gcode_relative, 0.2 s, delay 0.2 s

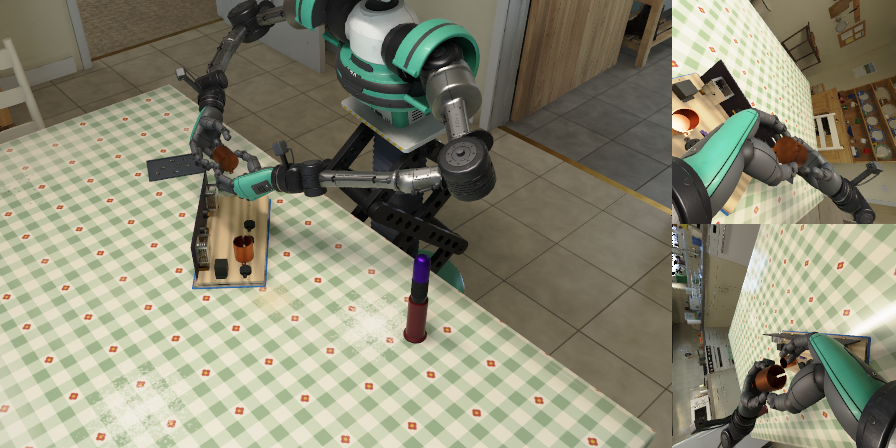R 479 -44 198, 1 100 2, 72 0 -69, 59, tips 15 10 125, 24 84 125, 6 84 126, -10 40 66, -21 39 59. L 479 19 199, 0 -100 0, -91 0 42, 37, tips 15 -20 124, 24 -72 125, 6 -73 125, -10 -43 56, -22 -42 51. Base. Camera 989 1219 1069, -43 -64 -63, -83 56 -1

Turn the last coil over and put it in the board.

T1 G91 G1 X0.2 Y9.0 Z0.1 A0.3 B0.1 C-0.2 S59.2
T2 G91 G1 X0.3 Y0.0 Z0.3 A0.0 B0.0 C0.0 S22.2
